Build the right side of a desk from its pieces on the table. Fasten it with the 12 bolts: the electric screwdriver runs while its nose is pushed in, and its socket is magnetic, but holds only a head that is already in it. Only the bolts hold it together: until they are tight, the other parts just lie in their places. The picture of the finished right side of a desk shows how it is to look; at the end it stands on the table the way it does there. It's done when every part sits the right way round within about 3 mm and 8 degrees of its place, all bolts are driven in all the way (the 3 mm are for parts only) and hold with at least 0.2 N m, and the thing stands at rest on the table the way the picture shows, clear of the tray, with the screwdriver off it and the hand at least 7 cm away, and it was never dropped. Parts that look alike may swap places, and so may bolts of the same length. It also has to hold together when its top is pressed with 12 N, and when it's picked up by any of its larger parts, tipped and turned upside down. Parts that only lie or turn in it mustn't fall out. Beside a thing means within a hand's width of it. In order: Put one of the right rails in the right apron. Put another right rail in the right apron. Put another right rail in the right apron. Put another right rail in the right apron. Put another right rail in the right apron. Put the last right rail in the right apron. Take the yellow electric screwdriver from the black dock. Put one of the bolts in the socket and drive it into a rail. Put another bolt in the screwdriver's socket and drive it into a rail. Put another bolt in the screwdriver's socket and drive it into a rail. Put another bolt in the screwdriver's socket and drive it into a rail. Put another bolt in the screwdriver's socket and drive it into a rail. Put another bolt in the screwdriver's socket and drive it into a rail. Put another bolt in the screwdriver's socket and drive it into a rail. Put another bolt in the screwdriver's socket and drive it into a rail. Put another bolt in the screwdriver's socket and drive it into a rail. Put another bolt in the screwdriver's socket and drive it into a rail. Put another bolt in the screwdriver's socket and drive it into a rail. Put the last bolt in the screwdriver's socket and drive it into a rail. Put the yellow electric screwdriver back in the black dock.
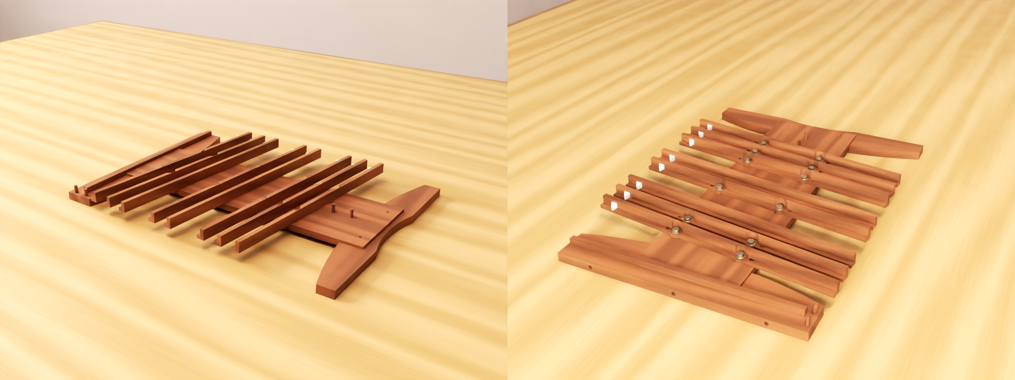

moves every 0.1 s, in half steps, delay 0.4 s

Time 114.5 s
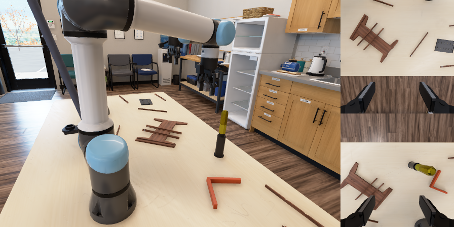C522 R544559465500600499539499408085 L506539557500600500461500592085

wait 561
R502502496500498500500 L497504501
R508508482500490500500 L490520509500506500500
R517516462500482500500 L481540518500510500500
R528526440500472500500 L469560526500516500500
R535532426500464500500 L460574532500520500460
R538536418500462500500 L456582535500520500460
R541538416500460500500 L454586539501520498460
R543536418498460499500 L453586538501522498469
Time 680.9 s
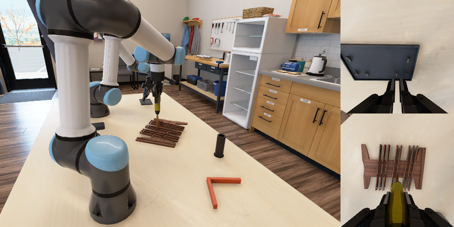C522 R486582501501600499476499403029 L448622627464593490528500404008

R500508500
R500510500
hold
hold
hold
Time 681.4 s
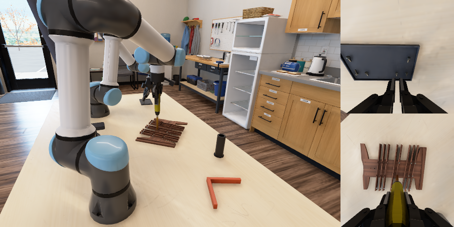C522 R486583501500600499476499403029 L448622627464593490528500404008

R500506500
hold
hold
R500508500
hold
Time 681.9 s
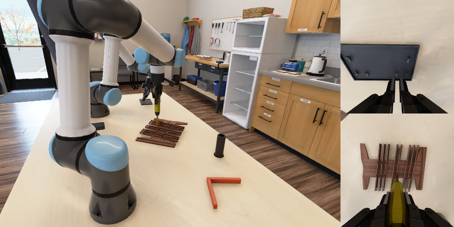C522 R486584501501600499476499403029 L448622627464593490528500404008

R500508500
R500508500
R500510500
hold
hold
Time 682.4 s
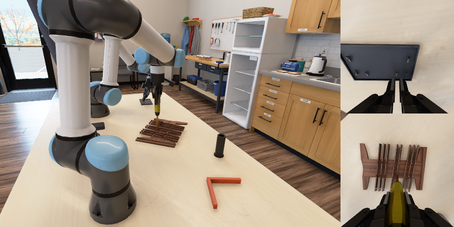C522 R486584501501600499476499403029 L448622627464593490528500404008

hold
R500508500
R500510500
hold
hold
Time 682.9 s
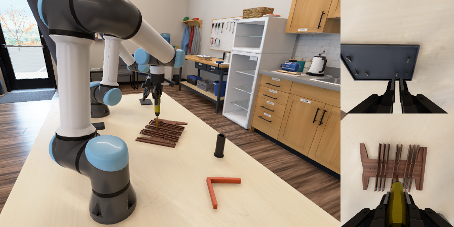C522 R486584501501600499476499403029 L448622627464593490528500404008

hold
hold
hold
R500510500
hold
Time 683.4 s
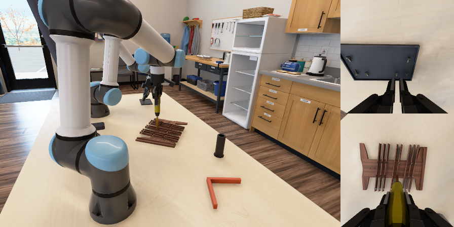C522 R486584501501600499476499403029 L448622627464593490528500404008

hold
hold
hold
L498502499
L495508498500496500500
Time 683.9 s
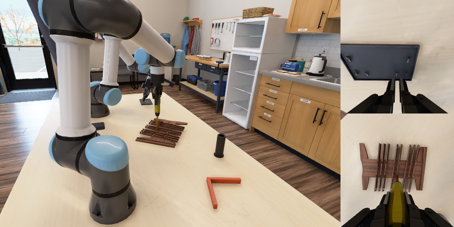C522 R486585501500600499476499403029 L448622627464593490528500404008

R500510500 L490514498500494500500
L492514499500496500500
L496510500
L498506499
L498506499
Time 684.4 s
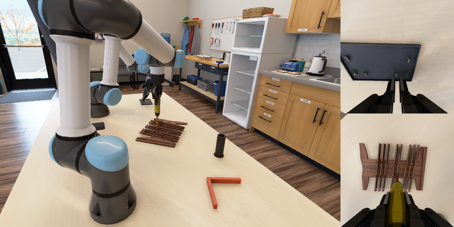C522 R486585501501600499476499403029 L447623627464593489529500404008

L500506500
hold
L500502500
L500502500500500500497
L500496500
